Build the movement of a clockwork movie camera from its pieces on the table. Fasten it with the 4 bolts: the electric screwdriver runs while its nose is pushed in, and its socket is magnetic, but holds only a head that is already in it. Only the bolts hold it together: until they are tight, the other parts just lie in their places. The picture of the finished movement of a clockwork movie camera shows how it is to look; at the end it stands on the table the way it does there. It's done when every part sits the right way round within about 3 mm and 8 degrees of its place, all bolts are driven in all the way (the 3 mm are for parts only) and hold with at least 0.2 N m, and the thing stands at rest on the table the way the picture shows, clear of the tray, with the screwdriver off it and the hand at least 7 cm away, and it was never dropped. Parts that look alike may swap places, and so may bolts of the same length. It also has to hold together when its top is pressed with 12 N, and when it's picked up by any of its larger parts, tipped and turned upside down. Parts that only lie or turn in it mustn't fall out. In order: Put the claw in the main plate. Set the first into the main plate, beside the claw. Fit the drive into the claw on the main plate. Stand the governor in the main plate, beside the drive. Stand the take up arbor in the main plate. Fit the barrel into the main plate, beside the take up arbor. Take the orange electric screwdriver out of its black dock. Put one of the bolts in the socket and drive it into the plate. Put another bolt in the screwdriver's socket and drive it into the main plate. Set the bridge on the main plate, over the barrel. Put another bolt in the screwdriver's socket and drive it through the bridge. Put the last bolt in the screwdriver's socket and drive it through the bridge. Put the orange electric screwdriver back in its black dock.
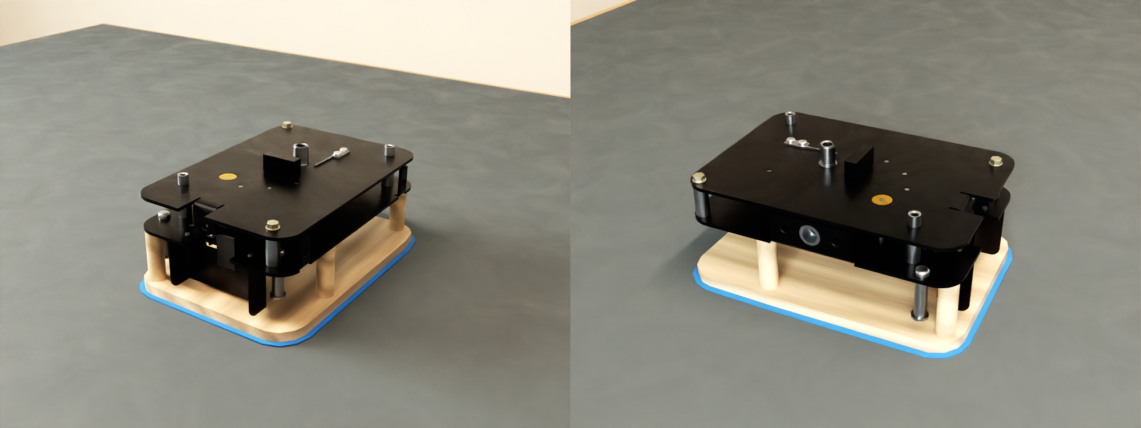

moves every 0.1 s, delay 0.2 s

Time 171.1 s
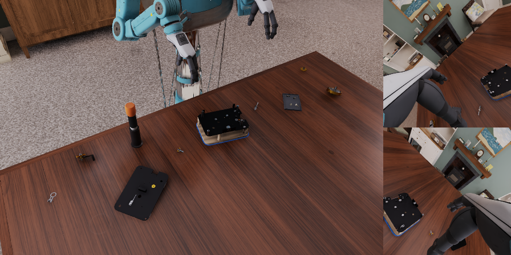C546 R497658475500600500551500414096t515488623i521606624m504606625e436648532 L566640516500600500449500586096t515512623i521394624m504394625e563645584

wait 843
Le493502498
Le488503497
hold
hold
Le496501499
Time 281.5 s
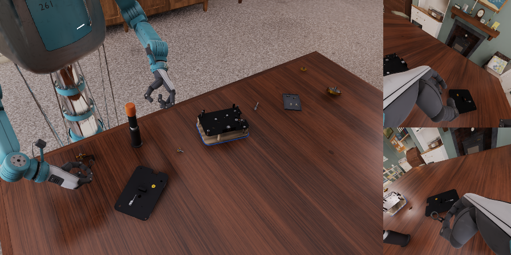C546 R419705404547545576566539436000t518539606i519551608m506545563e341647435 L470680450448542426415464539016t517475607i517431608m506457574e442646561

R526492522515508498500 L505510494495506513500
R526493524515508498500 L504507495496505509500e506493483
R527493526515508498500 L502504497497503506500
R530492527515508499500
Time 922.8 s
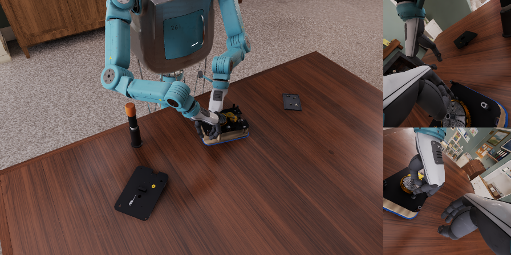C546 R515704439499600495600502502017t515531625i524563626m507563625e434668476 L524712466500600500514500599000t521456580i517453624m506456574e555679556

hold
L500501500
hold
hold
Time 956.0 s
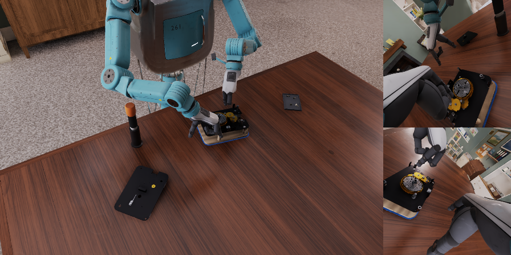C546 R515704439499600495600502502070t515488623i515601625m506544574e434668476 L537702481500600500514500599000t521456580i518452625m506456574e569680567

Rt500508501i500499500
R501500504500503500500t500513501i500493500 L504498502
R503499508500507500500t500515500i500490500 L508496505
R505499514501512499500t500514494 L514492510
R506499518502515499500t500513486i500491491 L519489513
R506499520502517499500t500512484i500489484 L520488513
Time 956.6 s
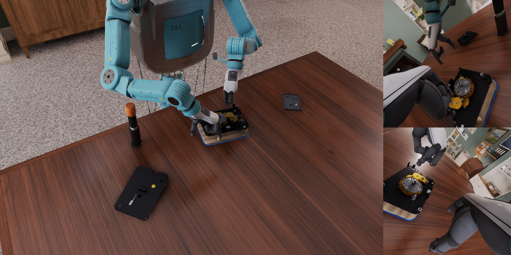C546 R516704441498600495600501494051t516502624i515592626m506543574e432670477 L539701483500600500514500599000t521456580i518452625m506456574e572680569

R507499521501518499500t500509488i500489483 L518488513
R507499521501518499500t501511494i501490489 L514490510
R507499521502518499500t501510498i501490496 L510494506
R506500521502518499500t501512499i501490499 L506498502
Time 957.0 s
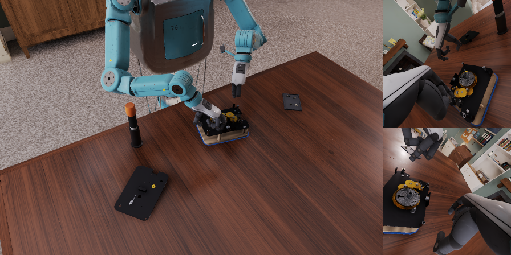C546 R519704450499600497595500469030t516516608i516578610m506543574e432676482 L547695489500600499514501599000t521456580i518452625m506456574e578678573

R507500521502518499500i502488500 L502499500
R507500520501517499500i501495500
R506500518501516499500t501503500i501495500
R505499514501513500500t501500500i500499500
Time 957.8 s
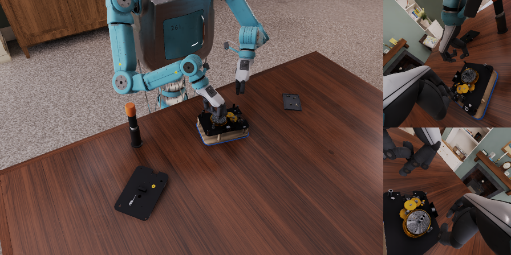C546 R524703465502600501573499431007t518530606i518561606m506543573e439683491 L549694490500600500514500599000t521456580i518452625m506456574e578678574

Rt500496503i498510505m500500502
Rm500500504
Rm500500502
Rm500500502
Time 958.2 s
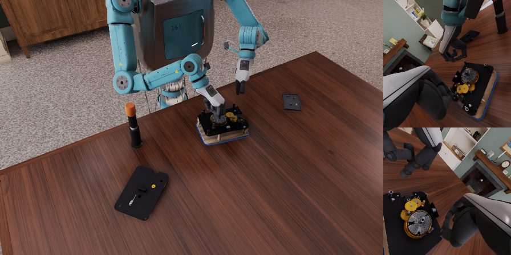C546 R524703465502600501572499431000t518537604i519555605m506543572e439683491 L549694489500600499514500599000t521456580i518452625m506456574e578678573

hold
hold
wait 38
R500502500
R500507500
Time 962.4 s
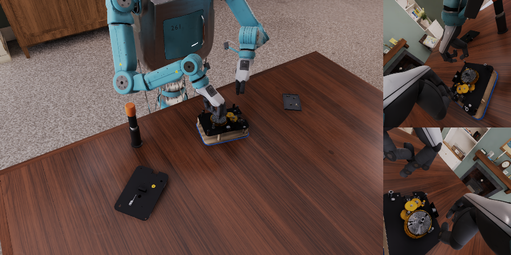C546 R524703465502600501572499431005t518532606i518562608m506543574e439683491 L549694489500600500514500599000t521456580i518452625m506456574e578678574

R500513500
R500519501500500501500
R500521501
R500519500
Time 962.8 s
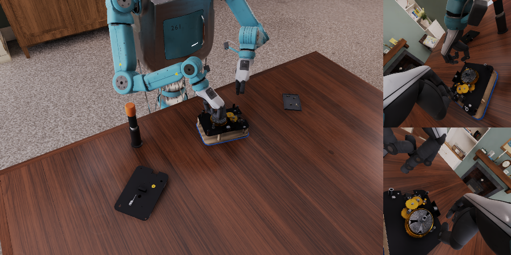C546 R524708465502600501572500431005t518532606i518562608m506543574e438685492 L549694489500600500514500599000t521456580i518452625m506456574e578678574

R500516500
R500514500
R500511500
R500509501
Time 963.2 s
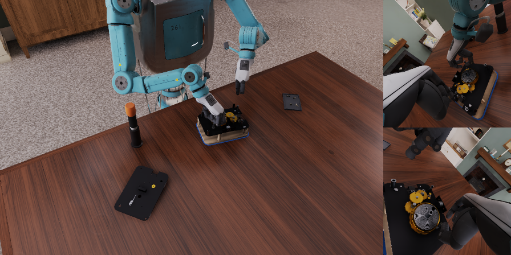C546 R524716465501600501572500431005t518532606i518562608m506543574e437686495 L549694489500600500514500599000t521456580i518452625m506456574e578678574

R500506501
R500502500
hold
hold
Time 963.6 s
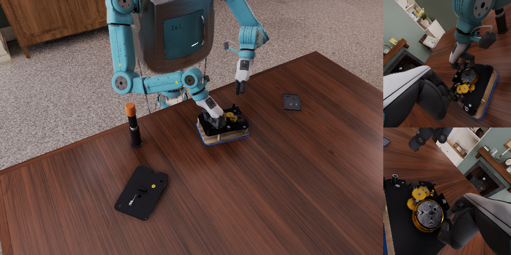C546 R524718465501600501572500431005t518532606i518562608m506543574e436687495 L549694489500600499514500599000t521456580i518452625m506456574e578678574

hold
R500500500e504505508
hold
hold
hold
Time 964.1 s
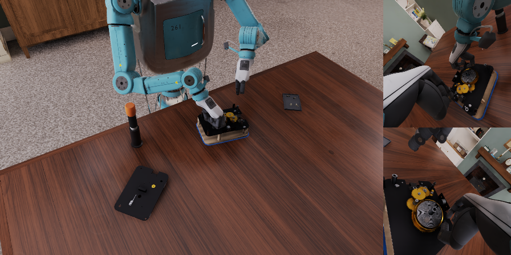C546 R524718465501600501572500431005t518532606i518562608m506543574e437688497 L549694490500600500514500599000t521456580i518452625m506456574e578678573

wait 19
Rt500501500i500499500
Rt500505500i501495500
hold
Ri501495500
Ri500495500
Ri500495500
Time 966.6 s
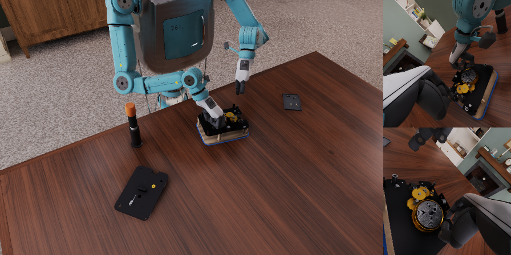C546 R524718465501600501572500431000t518536606i519558608m506543574e437688497 L549694489500600500514500599000t521456580i518452625m506456574e578678573

Rt500501500i500495500
Rt500502500
Rt500499499i500499499
Rt500501498i500498498m500500498
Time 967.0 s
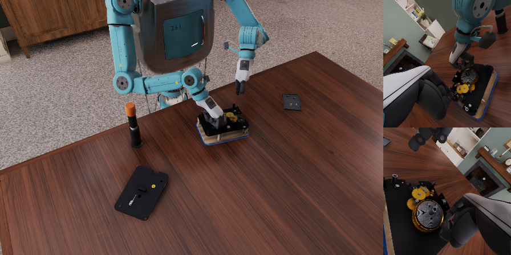C546 R524718465501600501572500431000t518537607i519553608m506543574e437688497 L549694489500600499514500599000t521456580i518452625m506456574e578678573

Rm500500497
Rt500503499i500497499m500500497
Rm500500497
Rm500500497
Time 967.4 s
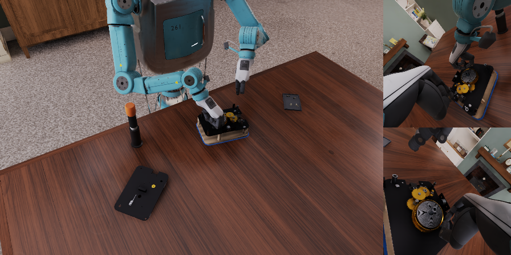C546 R524718465501600501572500431000t518536606i519553607m507543572e437688497 L549694489500600500514500599000t521456580i518452625m506456574e578678573

Rm500500497
Rm500500497
Rm500500497
Rm500501498
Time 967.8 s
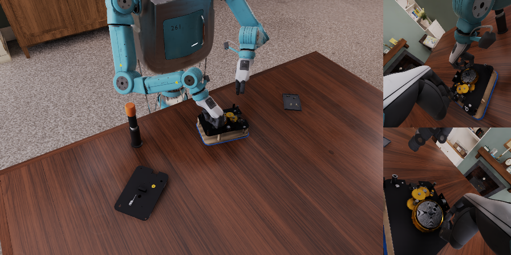C546 R524718465501600501572500431000t517536606i519553608m507543569e437688497 L549694489500600499514500599000t521456580i518452625m506456574e578678573

R500500500500499500500
R500500500500495500500
R500500500500491500500
R500501500501490500500
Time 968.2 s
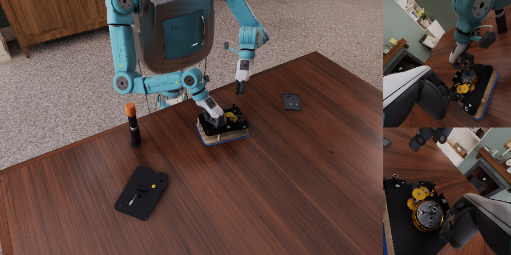C546 R524718465501600501574500433000t517537606i519553608m507544566e437688497 L549694489500600499514500599000t521456580i518452625m506456574e578678573

R500501500501489500500
R500501500500489500500
R501501500500489500500
R500501500500490500500t501503498
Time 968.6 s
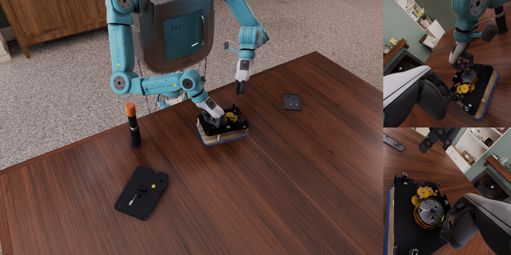C546 R524718465501600502584500446000t517537606i519553608m507544566e435686494 L549694489500600499514501599000t521456580i518452625m506456574e578678573

R500500500500491500500
R500500500500493500500
R500501500500496500500
hold
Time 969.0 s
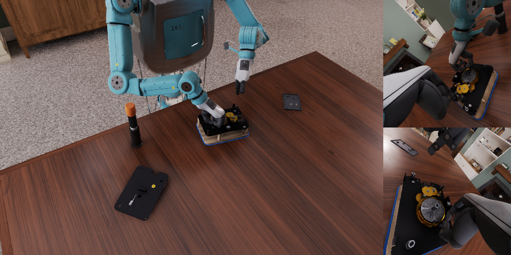C546 R524718465500600502591500458000t518537606i519553608m507544566e434684491 L549694489500600500514500599000t521456580i518452625m506456574e578678573

hold
hold
hold
Re502503505
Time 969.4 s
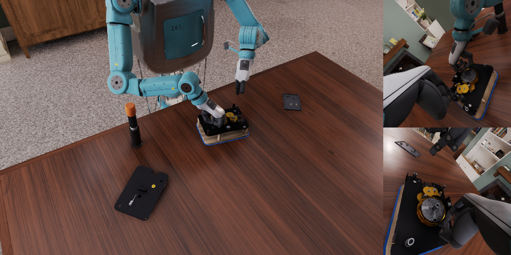C546 R524718465500600502591500459000t518536606i519553608m507544566e434684491 L549694489500600499514500599000t521456580i518452625m506456574e578678573

hold
Rt500502499i500499499
Rt500501500i500499500
Rt500499500i500501500
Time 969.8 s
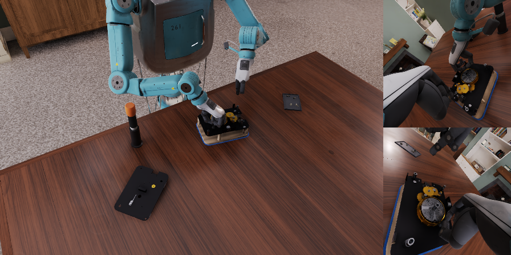C546 R524718465500600502591500459000t518536606i519553608m507544566e434685492 L549694490500600499514501599000t521456580i518452625m506456574e578678574

Rt500498500i500502500
Rt500497500i500503500
Rt500496500i499503500
Rt500495500i499508500m500500502
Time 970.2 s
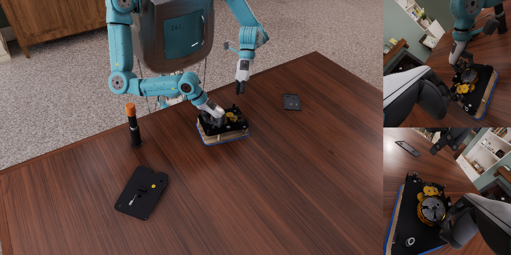C546 R524719465500600502591500459000t518535606i519554608m507544567e434685492 L549694489500600500514500599000t521456580i518452625m506456574e578678574

Rt500497500
Rt500499500
Rm500500505
Rm500500505
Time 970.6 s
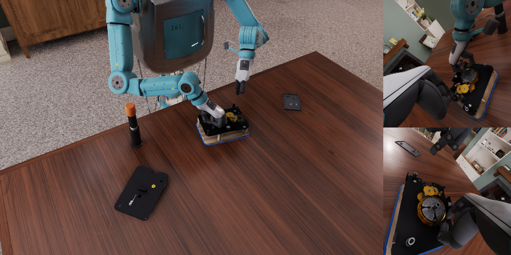C546 R524718465500600502591500459007t518531606i518562608m507544568e434685492 L549694489500600499514500599000t521456580i518452625m506456574e578678574

Rm500499505
hold
hold
hold
hold
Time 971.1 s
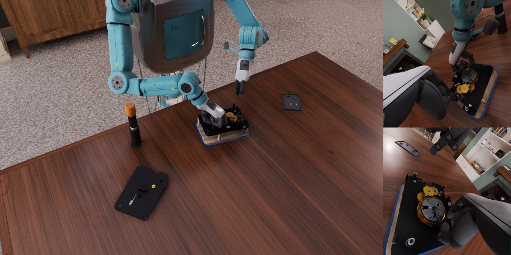C546 R524718465500600502591500459006t518532606i518562608m507543574e434685492 L549694489500600499514500599000t521456580i518452625m506456574e578678574

hold
R500499500
R500496500
R500492500
R500488500
R500485500
R500482500
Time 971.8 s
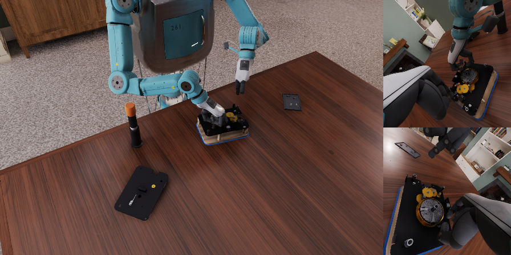C546 R524715465501600502591500459006t518532606i518562608m507543574e434684491 L549694489500600499514500599000t521456580i518452625m506456574e578678574

R500480500
R500483500
R500489500
R500494500
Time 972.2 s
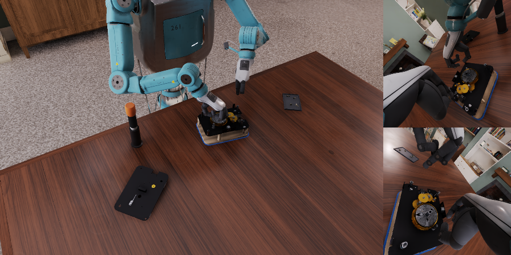C546 R524707465501600502591500459006t518532606i518562608m507543574e436682489 L549694489500600499514500599000t521456580i518452625m506456574e578678574

hold
hold
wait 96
R500502500500502500500
R500506500500505500500
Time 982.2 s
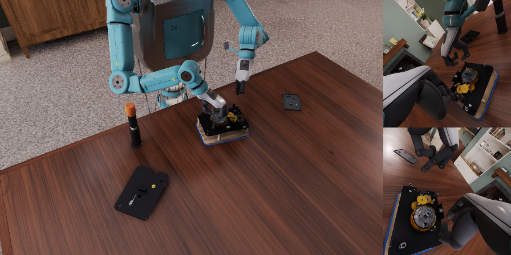C546 R524706465500600502591500459006t518532606i518562608m507543574e436682489 L549694489500600500514500599000t521456580i518452625m506456574e578678574

R501510500500509500500
R501514500499513500500
R500516500499512500500
R500515500499510500500
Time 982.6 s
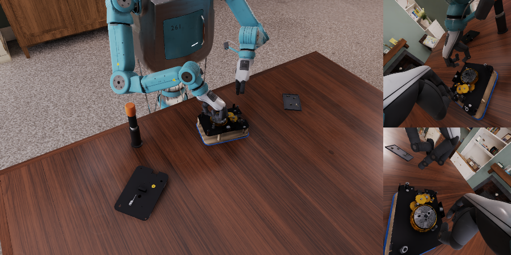C546 R525710465501600501585500447006t518532606i518562608m507543574e437684492 L549694489500600500514500599000t521456580i518452625m506456574e578678574

R500514500499506501500
R500513500
R500511500
R500507500
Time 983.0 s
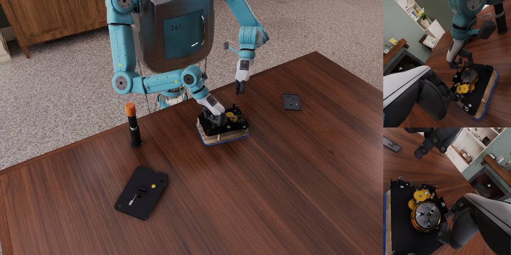C546 R525716465500600500580500440006t518532606i518562608m507543574e437687495 L549694489500600500514500599000t521456580i518452625m506456574e578678574

R500504500
hold
hold
hold
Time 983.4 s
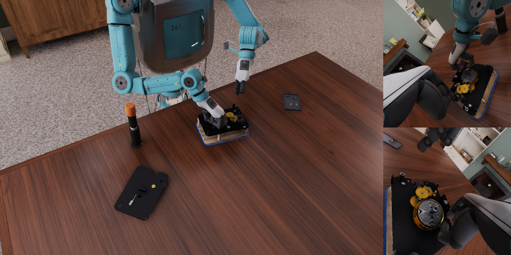C546 R525718465500600500580500440006t518532606i518562608m507543574e437687496 L549694489500600499514500599000t521456580i518452625m506456574e578678574

hold
Re502504506
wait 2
R499500500500501500500
hold
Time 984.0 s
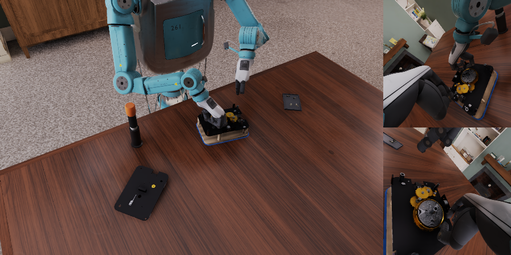C546 R525718465500600500580500440006t518532606i518562608m507543574e437688497 L549694490500600500514500599000t521456580i518452625m506456574e578678574

R500500500
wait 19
R500501500
hold
hold
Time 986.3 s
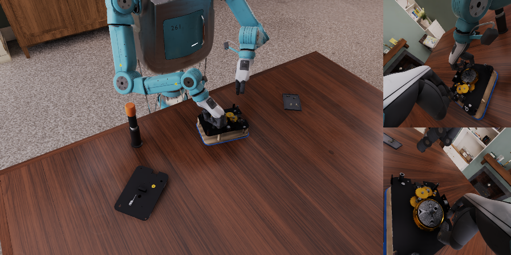C546 R525718465500600500579500439006t518532606i518562608m507543574e437688498 L549694489500600500514500599000t521456580i518452625m506456574e578678573

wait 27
Rt500501500i500498500
Rt499505500i500495500
Rt500505500
Ri501495500
Ri500495500
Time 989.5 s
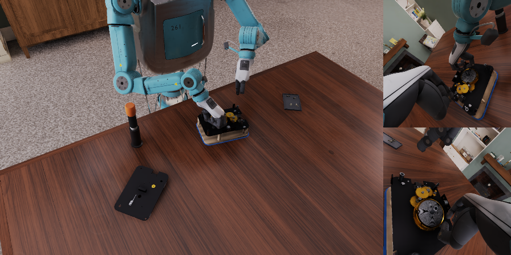C546 R525718465500600500579500439001t517535606i518559608m507543574e437688498 L549694489500600499514500599000t521456580i518452625m506456574e578678573

Ri501495500
Rt500501500i501495500
Rt500498500i500499500
Rt500500499i500499499m500500499
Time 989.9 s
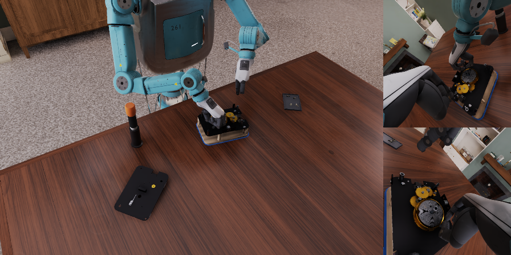C546 R525718465500600500579500439000t518537606i519553608m507543574e437688498 L549694489500600499514500599000t521456580i518452625m506456574e578678573

Rm500500497
Rt500503499i500497499
Rm500500497
Rm500500497
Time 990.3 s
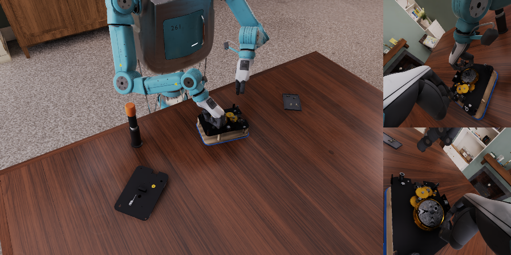C546 R525718465500600500579500439000t518536606i519553607m507543572e437688498 L549694489500600500514500599000t521456580i518452625m506456574e578678573

Rt500503499m500500497
Rm500500497
hold
Rm500501498
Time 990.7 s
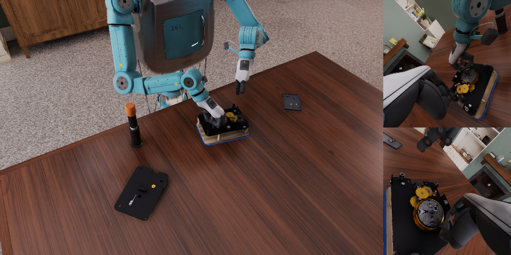C546 R525718465500600500579500439000t518536606i519552608m507543568e437688498 L549694489500600499514500599000t521456580i518452625m506456574e578678573

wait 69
R500500499500499500500
R500500499500496500500
R500500500500494500500
R500501501500492500500
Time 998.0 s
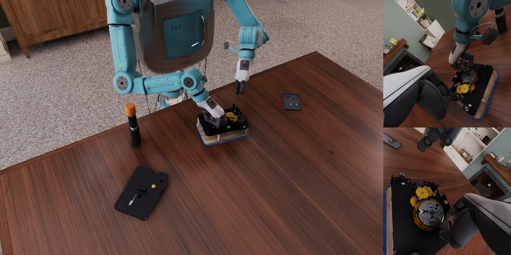C546 R525718465500600500580500440000t518536606i519552608m507544566e437688497 L549694490500600499514500599000t521456580i518452625m506456574e578678573

R500501500500491500500
R500500500500492500500
R500500500500494500500
R500500500500496500500
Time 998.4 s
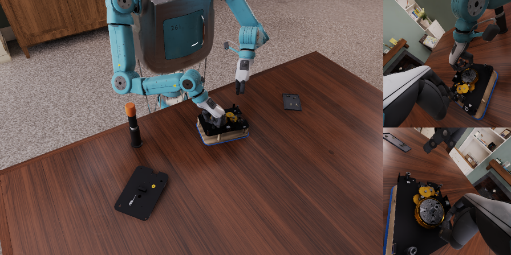C546 R525718465500600500587500450000t518536606i519552608m507544566e435686495 L549694490500600499514501599000t521456580i518452625m506456574e578678574

hold
hold
hold
hold
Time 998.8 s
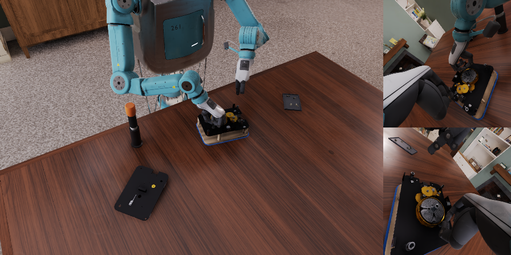C546 R525718465500600500589500454000t518536606i519552608m507544566e435686494 L549694489500600499514500599000t521456580i518452625m506456574e578678573

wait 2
Rt500502499i500499499
Rt500501500i500499500
Rt500499500i500501500
Rt500498500i500502500
Rt500497500i500503500
Rt500494501i499508500m500500502
Rt500495500i499508500
